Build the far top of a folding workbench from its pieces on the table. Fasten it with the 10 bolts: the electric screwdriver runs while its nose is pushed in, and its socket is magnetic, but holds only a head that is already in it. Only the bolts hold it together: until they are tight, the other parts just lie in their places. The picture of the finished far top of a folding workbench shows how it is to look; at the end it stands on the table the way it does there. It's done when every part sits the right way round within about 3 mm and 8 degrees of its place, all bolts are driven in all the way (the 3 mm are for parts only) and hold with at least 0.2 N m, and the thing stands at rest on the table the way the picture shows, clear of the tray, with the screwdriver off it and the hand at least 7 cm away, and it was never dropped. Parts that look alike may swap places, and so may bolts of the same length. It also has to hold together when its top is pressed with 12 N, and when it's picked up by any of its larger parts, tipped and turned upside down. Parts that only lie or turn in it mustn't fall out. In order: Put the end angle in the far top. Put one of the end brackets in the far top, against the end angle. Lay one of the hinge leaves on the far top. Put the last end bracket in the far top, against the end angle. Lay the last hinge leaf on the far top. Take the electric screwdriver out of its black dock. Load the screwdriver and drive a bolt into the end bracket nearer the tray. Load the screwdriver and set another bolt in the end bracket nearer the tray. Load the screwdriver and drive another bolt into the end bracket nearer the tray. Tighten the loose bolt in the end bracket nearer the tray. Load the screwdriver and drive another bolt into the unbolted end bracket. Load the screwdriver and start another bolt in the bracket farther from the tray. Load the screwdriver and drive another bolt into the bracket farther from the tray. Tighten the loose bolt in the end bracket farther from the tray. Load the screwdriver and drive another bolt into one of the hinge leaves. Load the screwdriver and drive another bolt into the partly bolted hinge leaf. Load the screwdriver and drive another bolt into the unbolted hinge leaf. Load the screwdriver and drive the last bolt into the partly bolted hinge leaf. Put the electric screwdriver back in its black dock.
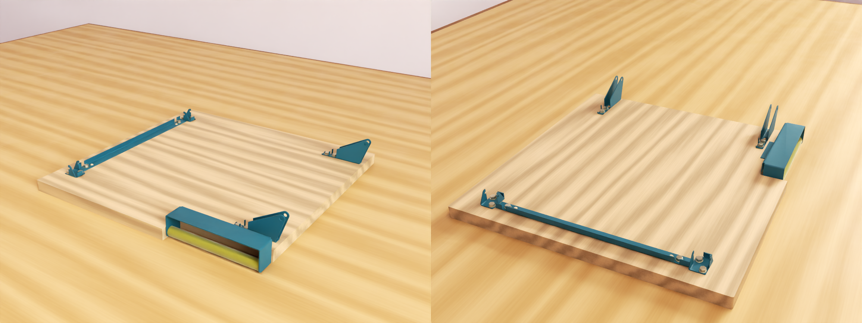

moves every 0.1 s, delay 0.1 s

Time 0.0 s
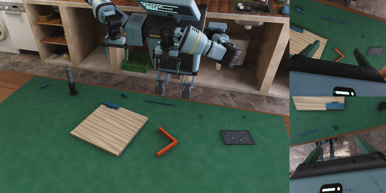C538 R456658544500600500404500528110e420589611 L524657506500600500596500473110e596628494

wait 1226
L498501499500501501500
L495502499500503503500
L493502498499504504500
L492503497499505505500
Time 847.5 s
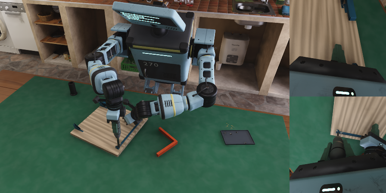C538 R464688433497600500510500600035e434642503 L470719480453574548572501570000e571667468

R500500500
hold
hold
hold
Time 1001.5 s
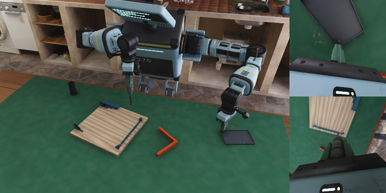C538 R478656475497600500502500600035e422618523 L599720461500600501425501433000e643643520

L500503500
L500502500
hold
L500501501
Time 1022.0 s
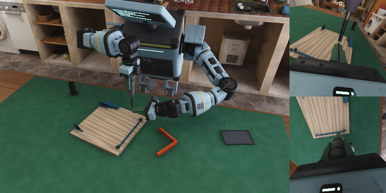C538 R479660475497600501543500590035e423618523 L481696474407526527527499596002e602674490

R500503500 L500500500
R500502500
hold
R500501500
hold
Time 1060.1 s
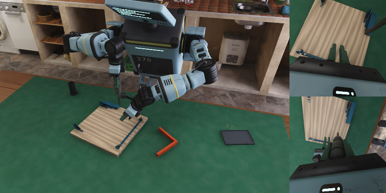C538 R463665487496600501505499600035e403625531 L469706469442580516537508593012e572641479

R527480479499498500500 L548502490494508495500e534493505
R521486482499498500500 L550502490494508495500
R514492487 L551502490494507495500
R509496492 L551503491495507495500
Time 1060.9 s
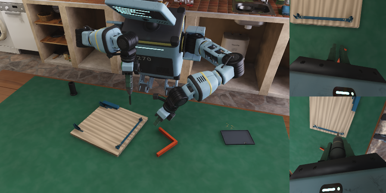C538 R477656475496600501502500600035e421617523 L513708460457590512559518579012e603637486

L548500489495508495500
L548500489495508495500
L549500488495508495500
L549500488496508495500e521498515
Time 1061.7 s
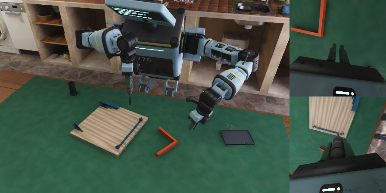C538 R477656475496600501502499600035e421618523 L558709451474596508579517559012e625639500

L550503489497508494500
L549499488497509494500
L548499489497509494500
L546499489497508495500
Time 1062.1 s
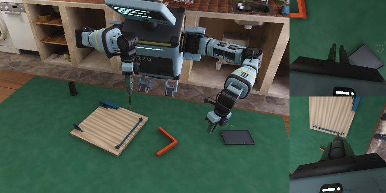C538 R477656475497600501502499600035e421617523 L580708446482598505587513547012e632639506

L547501489497508494500
L549502490497508494500
L549501490497508494500
L547499491498508494500
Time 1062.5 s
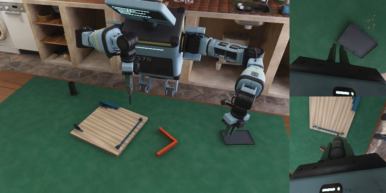C538 R477656475497600501502499600035e421617523 L601708441491600502593508535012e635641510

L541501492499508495500e502498503
L535505493498506496500
L525509495498504497500
L515514499500502498500
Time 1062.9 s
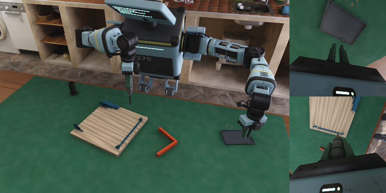C538 R477656475497600501502499600035e421617523 L620709438498600500597502524012e637641512

L507514499500501499500
L502511499
L500507500
L500503500
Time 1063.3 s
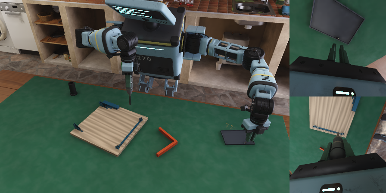C538 R477656475497600501502499600035e421617523 L624715437500600500598500522012e636642511

hold
hold
hold
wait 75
L500500500500500500488
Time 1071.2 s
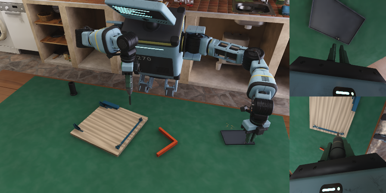C538 R477656475497600501502499600035e421617523 L624715437500600500598500522012e636643511

L500502500500499500500
L500506500500497500500
L501511499500494500500
L502513499500494500500
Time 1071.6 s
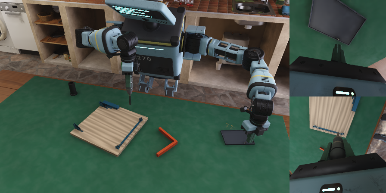C538 R477656475497600501502499600035e421617523 L624717437500600500597500524000e636643511

L501512500500496501500
L500510501
L499506500500499500500
L499503500
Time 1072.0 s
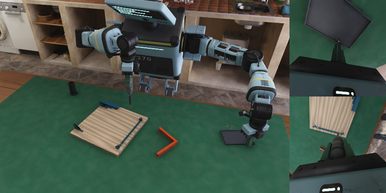C538 R477656475497600501502499600035e421617523 L624722437499600500595501530000e635645510

hold
L500501500
L500501500
L500501501
L500501503
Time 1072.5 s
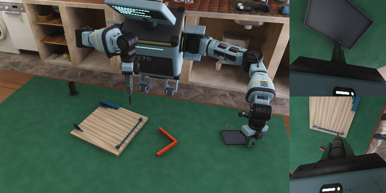C538 R477656475497600501502499600035e421617523 L624723437499600500595500531000e635645509

L499501505
L499501506500500500500
L498501507
L498501508
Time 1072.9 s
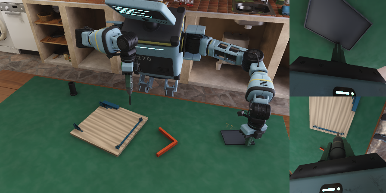C538 R477656475497600501502499600035e421617523 L624723438500600500595500531000e636645511

L498501507
L499502507
L499502507
L498501507
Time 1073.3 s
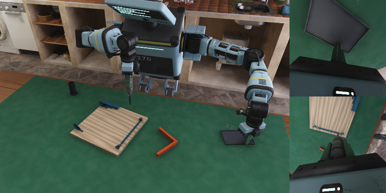C538 R477656475497600501502499600035e421617523 L623723441500600499595500530000e638645513

L498501507
L498501507
L499502506
L499501505
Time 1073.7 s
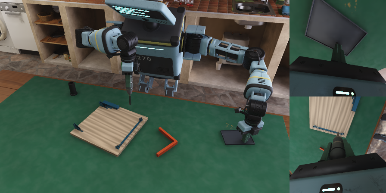C538 R477656475497600501502499600035e421617523 L622723444500600500595501531000e639645515

L500501504
hold
L500500501
L500498500
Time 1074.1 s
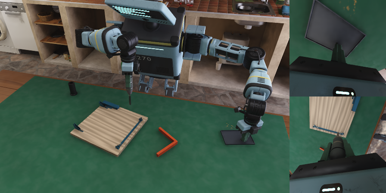C538 R477656475497600501502499600035e421617523 L622723445499600500595501531000e640645516

L500495500500500500514
L499490499500500500510
L499488499
L500491499
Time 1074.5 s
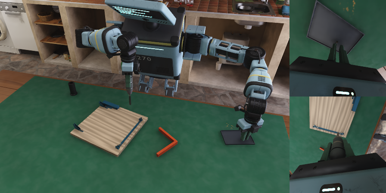C538 R477656475497600501502499600035e421617523 L621720445500600500595500531010e640644517

L501496499
hold
hold
hold
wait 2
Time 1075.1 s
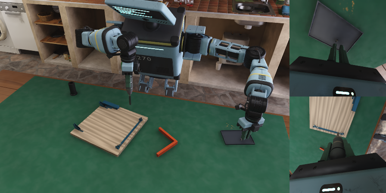C538 R477656475497600501502499600035e421617523 L622718445500600500595500531010e641644517

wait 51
L500500500500500500503
L499500500500501500500
L499500499500503500495
L498502499500505500500
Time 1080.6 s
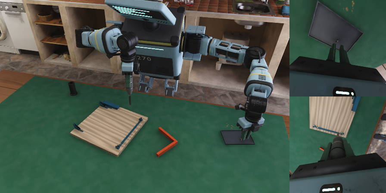C538 R477656475497600501502499600035e421617523 L621718445500600500596500529013e640644517

L498504500500507500500
L497504500499509500500
L497504499499510500500
L498505499500510499500
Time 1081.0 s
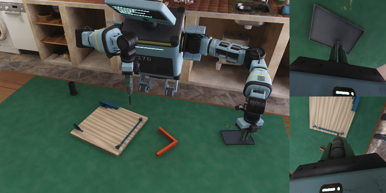C538 R477656475497600501502499600035e421617523 L620720444500600499598501518006e640644516

L498506500500508499500
L499506500500505500500
L499506500
L500505500
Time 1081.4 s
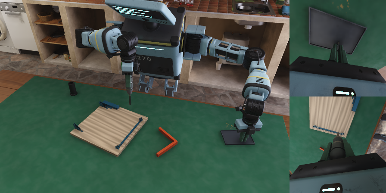C538 R477656475497600501502499600035e421617523 L620722444500600500600500508006e640645515

L500503500
hold
L500501500
hold
L500501500
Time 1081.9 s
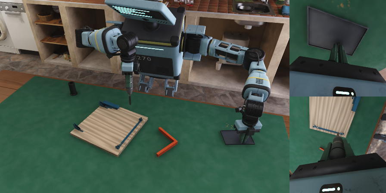C538 R477656475497600501502499600035e421617523 L620724444500600500600500508006e639645515

hold
L500501500500500500494
hold
hold
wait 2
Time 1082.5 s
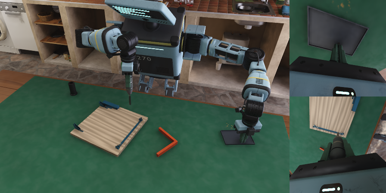C538 R477656475497600501502499600035e421617523 L620724444500600500600500508002e639645515

L501497500
L501493500
L500487500
L500483500
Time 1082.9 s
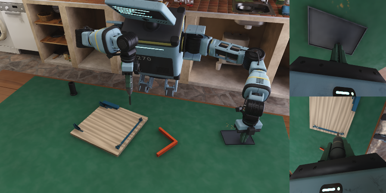C538 R477656475497600501502499600035e421617523 L620722444500600500600500508002e640645516

L501485500
L501490500
hold
hold
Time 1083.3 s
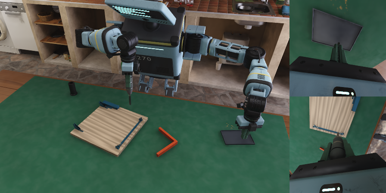C538 R477656475497600501502499600035e421617523 L620716444500600500600500508002e640644516

L500500501
hold
L500500500
hold
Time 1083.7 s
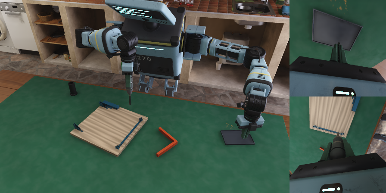C538 R477656475497600501502499600035e421617523 L620716444500600500600500508002e640644517

hold
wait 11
L500498500e499496499
R500499500500501500500 L500494500
R500500501500503500500 L497490500
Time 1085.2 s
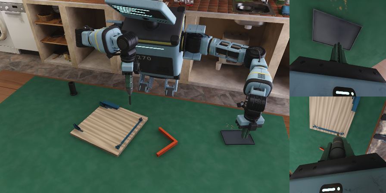C538 R477655475496600501502500600035e421616523 L620715444500600500600500508002e640643516

R500502501500506500500 L492489501501498502500
R501499501500507500500 L482489503502496505500
R501498501500507500500 L469492507503493508500
R501498500500505500500 L460494510504489510500
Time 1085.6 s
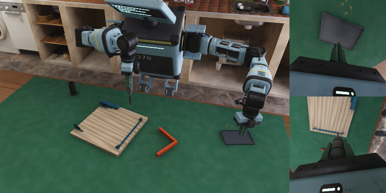C538 R477656476496600501511499599035e421616523 L614711445495600501599505512002e640642516

R500499500500503500500 L454494511505487512500
R500499501500502500500 L451494512506487513500
L450494511507487513500e496497493
L449494511508488512500
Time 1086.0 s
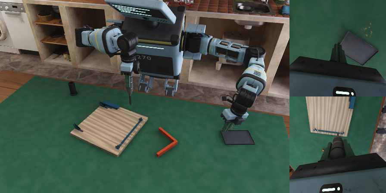C538 R478656476497600501515499599035e421616523 L593708450477597506593520532002e639643515

L449493511508488512500
L450494512509487513500
L450495512509488512500
L450495511510488512500e492500490
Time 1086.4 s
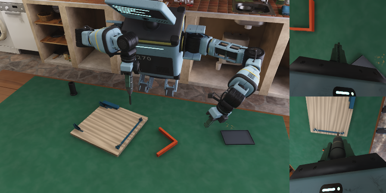C538 R478656476497600501515499599035e421616523 L571706455457590512580531552002e637642511

L449494511511488512500
R500499500 L450494510511489512500
L451494511511490511500
L451493511512490511500e488503487
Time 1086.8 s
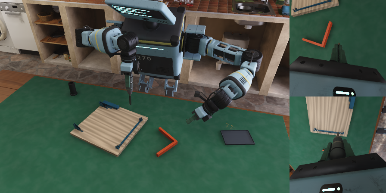C538 R478656476497600501515499599035e421616523 L548703459440578517563533570002e632643506

L451493511513490511500
L452492510513491511500
L450492512513491511500
L450493513514491511500e481508486
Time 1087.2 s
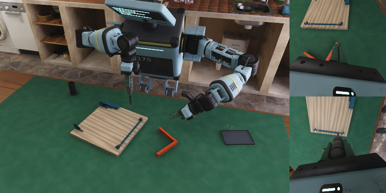C538 R478656476497600501515499599035e422617523 L523700465424561522545525586002e624647498

L450491511515492511500
L449491510515493510500
L449493510515494510500
L452493510513494510500
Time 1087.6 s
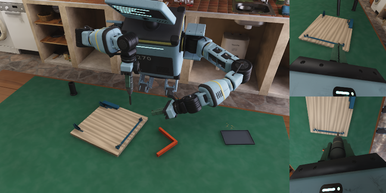C538 R478656476496600501515499599035e421616523 L503696469414545525534512593002e616650493

L456496510511495508500e475515488
L463500509509497506500
L471504508
L480505507
